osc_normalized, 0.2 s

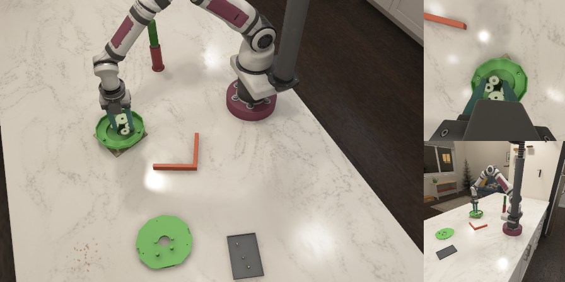R 437 -12 71, 1 -2 -100, 96 -29 2, 37. Camera 464 763 943, -23 -56 -80, -92 39 -1

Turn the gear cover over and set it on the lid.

[-0.005, 0.109, 0.050, 0.001, -0.044, -0.086, 0.06]
